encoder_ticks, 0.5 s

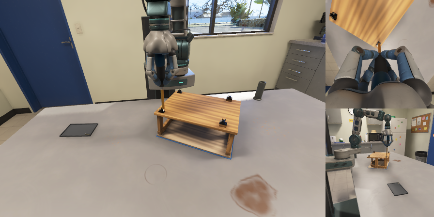R joints -24 47 4 103 1 73 22, 523 -68 270, 0 0 -100, 70 -72 0, 16, tips 0 -17 154, 17 0 155, 0 18 155, -17 0 155. Torso joints 572. Base. Camera 1024 -125 448, -86 10 -51, 14 99 -4
1779,2580,2094,3224,2056,2875,2295,16,0,-17,154,17,0,155,0,18,155,-17,0,155,572,0,0,2048

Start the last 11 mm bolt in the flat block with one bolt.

1777,2580,2097,3231,2056,2865,2297,1,0,1,144,-12,0,135,1,-15,129,14,-1,133,572,0,0,2048
